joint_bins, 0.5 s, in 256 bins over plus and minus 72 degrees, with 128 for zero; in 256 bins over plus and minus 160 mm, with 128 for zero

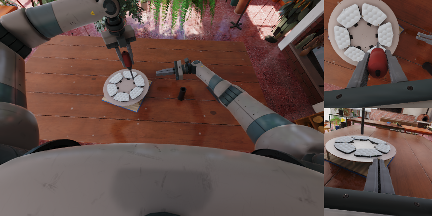R joints 48 14 -58 45 -46 68 -103, 675 58 94, -9 98 -17, 100 9 0, 2. L joints 84 41 -82 106 -94 96 -86, 594 208 255, 0 0 -100, 49 -87 0, 36. Torso joints 767. Base. Camera 119 4 710, 43 2 -90, 5 -100 0

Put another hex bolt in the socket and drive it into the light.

128 128 128 129 128 128 128 0 130 104 127 103 127 129 127 0 128 128 128 128
